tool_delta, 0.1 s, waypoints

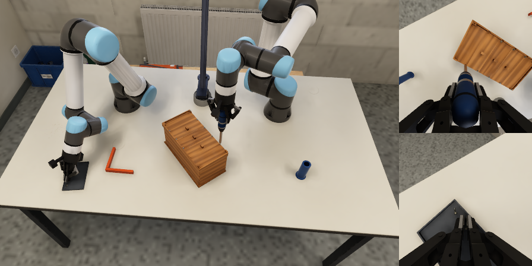R -597 1167 679, -33 85 -41, -77 1 64, 6. L 96 867 775, 0 100 -1, -89 0 45, 34. Camera 1197, 0 78 63, 100 0 0

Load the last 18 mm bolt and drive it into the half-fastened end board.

R500500500500499500502 L500499499499500501490
